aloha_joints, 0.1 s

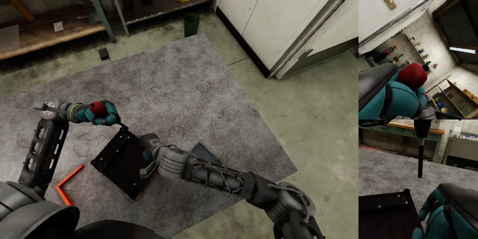R joints 44 14 -88 117 27 -60 65, 249 198 118, -29 31 -91, 71 70 1, 7, tips 17 32 106, 18 63 107, 6 44 74, -10 41 66. L joints -33 25 33 129 133 -83 13, 259 244 330, -41 -91 7, -91 40 -10, 0, tips 34 -65 101, 20 -39 67, 6 -38 67, -10 -35 61. Torso joints 359. Base. Camera 211 22 737, 33 14 -93, 40 -92 0
[-0.574, 0.437, 0.577, 2.253, 2.322, -1.442, 0.233, 0.00, 0.034, -0.065, 0.101, 0.020, -0.039, 0.067, 0.006, -0.038, 0.067, -0.010, -0.035, 0.061, 0.773, 0.237, -1.529, 2.035, 0.469, -1.054, 1.134, 0.07, 0.017, 0.032, 0.106, 0.018, 0.063, 0.107, 0.006, 0.044, 0.074, -0.010, 0.041, 0.066, 0.359, 0.000, 0.000, 0.000]

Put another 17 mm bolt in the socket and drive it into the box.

[-0.401, 0.484, 0.438, 2.152, 2.308, -1.397, 0.223, 0.00, 0.033, -0.068, 0.100, 0.022, -0.047, 0.056, 0.006, -0.045, 0.058, -0.011, -0.043, 0.054, 0.862, 0.296, -1.547, 2.018, 0.665, -0.946, 0.924, 0.07, 0.017, 0.032, 0.106, 0.018, 0.063, 0.107, 0.006, 0.044, 0.074, -0.010, 0.041, 0.066, 0.359, 0.000, 0.000, 0.000]
